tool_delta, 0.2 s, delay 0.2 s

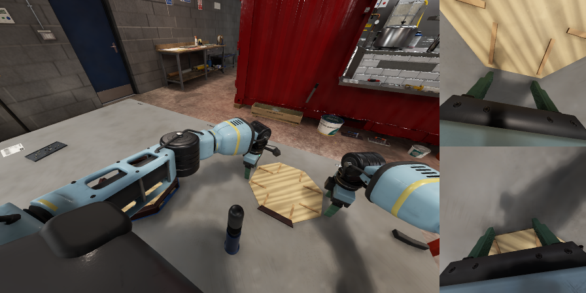R 409 509 297, 0 100 -1, -54 0 -84, 79. L 145 510 466, 0 100 0, -53 0 -85, 79. Base. Head 31 38. Camera 529, 0 62 78, 100 0 0

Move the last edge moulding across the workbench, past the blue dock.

R496498507 L504500506500500500500 B500500500
